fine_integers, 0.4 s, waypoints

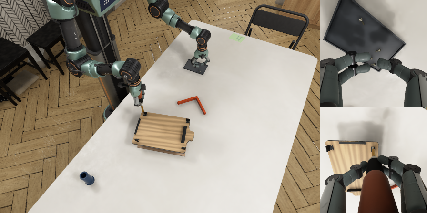R 387 -270 234, 0 6 -100, -40 91 6, 18, tips 0 -18 145, 12 16 146, -12 18 146. L 481 271 37, 0 1 -100, 80 60 0, 11, tips 0 15 130, 12 -13 130, -12 -13 131. Base. Camera 828 -720 1088, -32 45 -83, 86 52 -5
38676,-26957,23350,-6473,30617,922,1829,0,-1838,14473,1151,1600,14559,-1151,1801,14595,48114,27056,3725,-14094,-28008,-100,1053,0,1454,12960,1151,-1331,13028,-1151,-1286,13058,0,0,0

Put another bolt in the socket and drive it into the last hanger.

38653,-26954,23442,-6474,30614,922,363,0,1262,12871,1151,-665,13560,-1152,-995,13198,48157,27050,3858,-3973,-31146,-151,1075,0,1476,12983,1151,-1344,13021,-1152,-1319,13007,-6,3,0
